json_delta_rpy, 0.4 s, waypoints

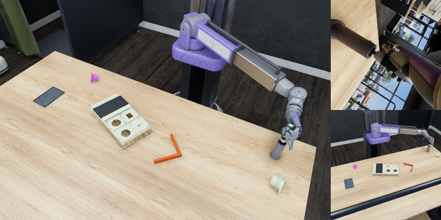R 592 623 160, 79 -55 -26, 55 83 -10, 0, tips 65 96 79, 21 44 85, 5 35 81, -11 33 77, -28 41 74. Base. Camera 1429 524 1021, -63 -33 -71, -47 88 1

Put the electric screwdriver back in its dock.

{"arm": {"position": {"x": -0.6, "y": 0.4, "z": -3.0}, "rotation": {"roll": 0.1, "pitch": 0.4, "yaw": 0.1}, "thumb": {"thumb_x": -0.6, "thumb_y": -0.7, "thumb_z": 1.6}, "index": {"index_x": 0.1, "index_y": -1.5, "index_z": -4.8}, "middle": {"middle_x": 0.0, "middle_y": -0.8, "middle_z": -6.0}, "ring": {"ring_x": 0.0, "ring_y": -0.4, "ring_z": -4.8}, "little": {"little_x": 0.0, "little_y": -0.4, "little_z": -1.2}}}
